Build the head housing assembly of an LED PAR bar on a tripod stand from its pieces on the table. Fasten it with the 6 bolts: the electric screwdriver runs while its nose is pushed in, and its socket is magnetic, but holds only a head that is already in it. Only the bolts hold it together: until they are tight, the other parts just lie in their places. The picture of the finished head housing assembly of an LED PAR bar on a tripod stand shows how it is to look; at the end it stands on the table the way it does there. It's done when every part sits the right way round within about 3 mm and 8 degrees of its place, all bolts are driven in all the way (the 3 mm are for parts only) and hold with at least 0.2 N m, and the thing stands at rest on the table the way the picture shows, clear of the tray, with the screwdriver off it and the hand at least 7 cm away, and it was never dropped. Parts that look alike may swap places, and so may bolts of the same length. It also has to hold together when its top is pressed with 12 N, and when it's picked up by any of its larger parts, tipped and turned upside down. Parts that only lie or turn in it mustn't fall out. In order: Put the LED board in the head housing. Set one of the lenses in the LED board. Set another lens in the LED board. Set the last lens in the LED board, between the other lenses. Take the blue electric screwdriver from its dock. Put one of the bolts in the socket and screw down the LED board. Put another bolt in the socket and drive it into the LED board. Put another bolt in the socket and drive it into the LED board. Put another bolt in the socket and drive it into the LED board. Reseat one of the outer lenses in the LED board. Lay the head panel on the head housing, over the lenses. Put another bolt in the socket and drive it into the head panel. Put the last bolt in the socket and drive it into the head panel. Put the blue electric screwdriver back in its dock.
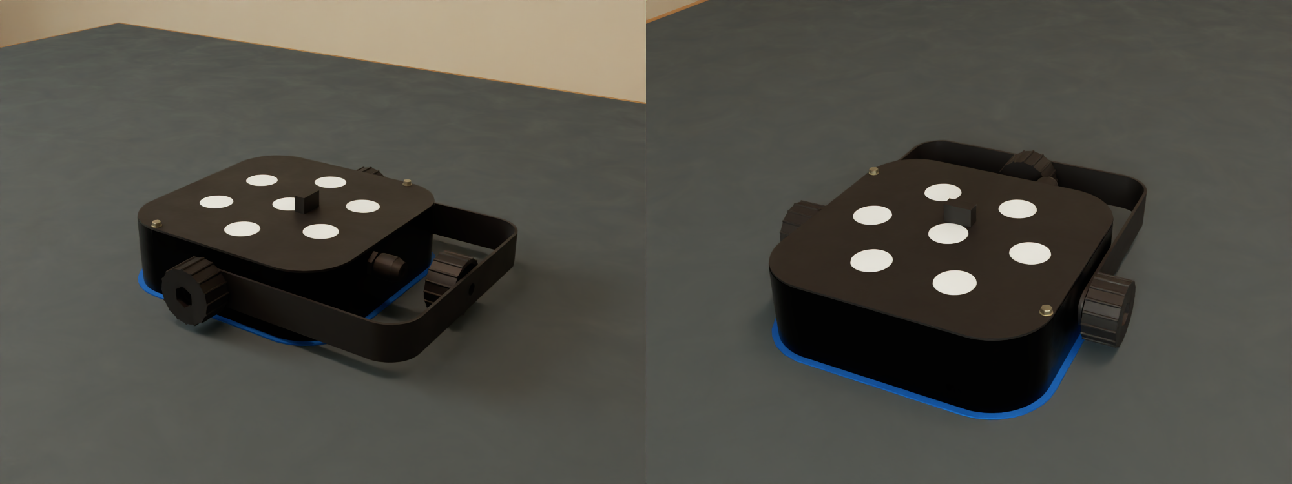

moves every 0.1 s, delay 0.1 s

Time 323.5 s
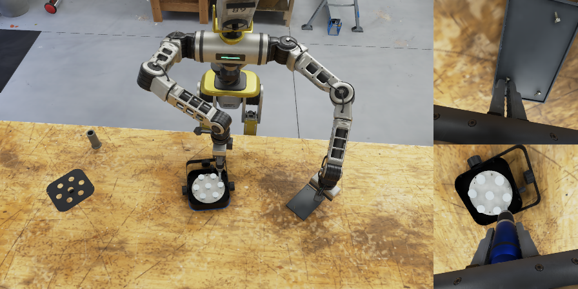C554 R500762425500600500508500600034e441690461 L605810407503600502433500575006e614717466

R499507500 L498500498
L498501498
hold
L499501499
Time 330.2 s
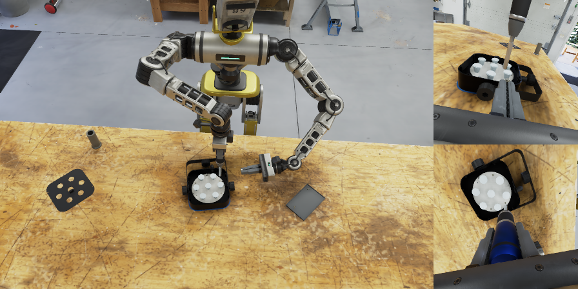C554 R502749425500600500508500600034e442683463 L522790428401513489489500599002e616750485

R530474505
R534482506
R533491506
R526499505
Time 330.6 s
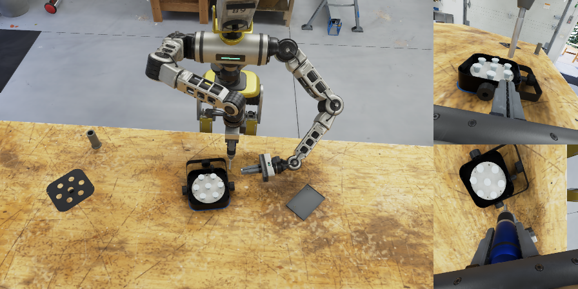C554 R515740427500600500508500600034e454680463 L523790428401513489489500599002e616750485

R518505503
R510508501
R504509500
R500506500
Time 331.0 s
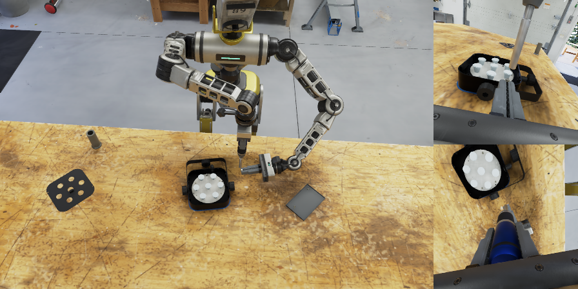C554 R521742428500600500508500600034e458682462 L522790428401513489489500599002e616750485

hold
hold
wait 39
R501499500
R503501500
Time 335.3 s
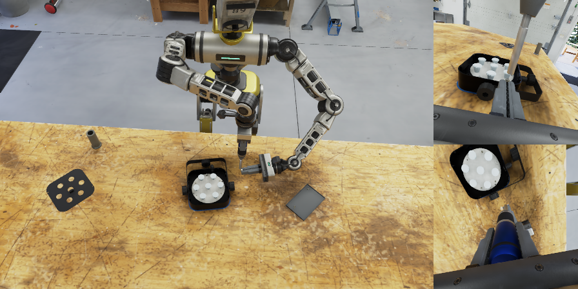C554 R521744428500600500508500600034e458683462 L522790428401513489489500599002e616750485

R504502499
R504503499
R503503500 L500499500
R502503500
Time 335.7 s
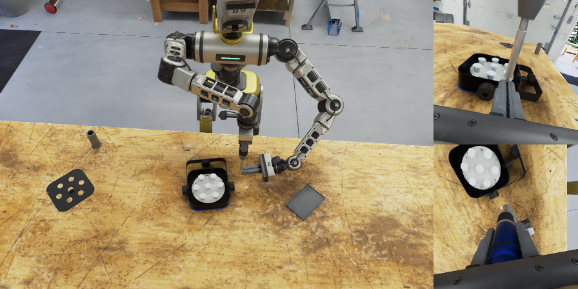C554 R523745428500600500508500600034e460684462 L522790428401513489489500599002e616750485

R500502500500505500500e501497501
R500501500500513500500
R499500501500518500500
R500501500500519500500
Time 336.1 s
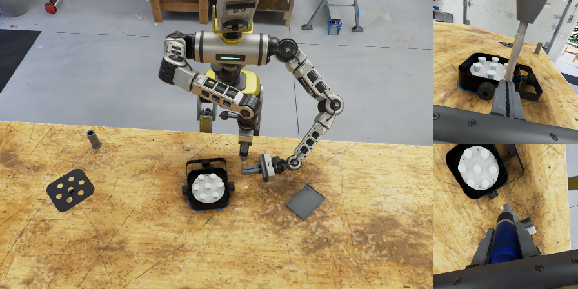C554 R523746428500600500520500598034e460682462 L523791428401513489489500599002e616750484

R500501500500519500500
R500501500500520500500
R500500501500520500500
R500501501500519500500
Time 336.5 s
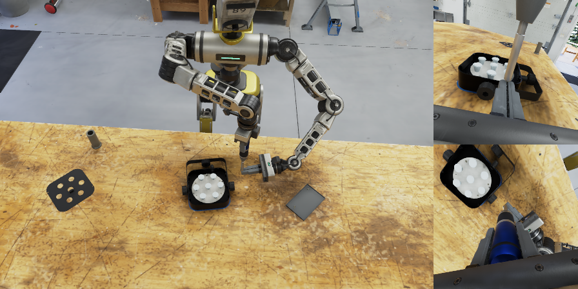C554 R523746428500600500548500588034e461681463 L523791428402514489489500599001e616750484

R500501501500519500500
R500501500500519500500
R500501500500519500500
R500501501500519500500
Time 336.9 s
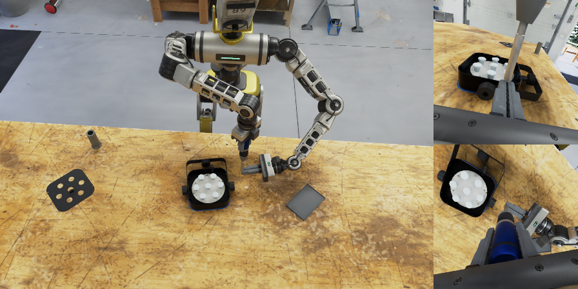C554 R523746428500600499571500570034e461680463 L523791428402514489489500599002e616750484

R500501501500519500500
R500501501500519500500
R500501500501519500500e503495503
R500501500501519500500
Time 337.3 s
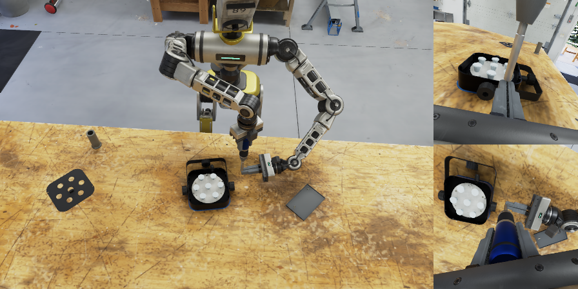C554 R523746428500600499588500547034e462678464 L522791428401514489489500599001e616750484

R500500500500520500500
R500501501500519500500
R500501501500514500500
hold
